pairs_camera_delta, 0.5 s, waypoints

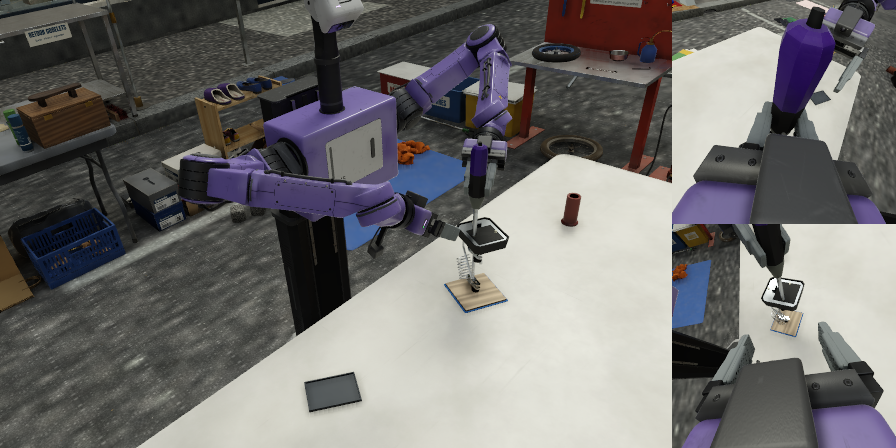R 203 1 1113, 64 18 75, 67 35 -65, 93. L 313 -80 1181, -29 83 -48, -93 -13 35, 34. Base. Camera 1700, -9 -83 -55

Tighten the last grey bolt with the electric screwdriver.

R: position x=+0 y=+0 z=+0 | L: position x=+1 y=+2 z=+1 rotation rx=+0.0 ry=+0.2 rz=-0.1 grip=-10 | base forward=+0 left=+0 turn_left=+0.1
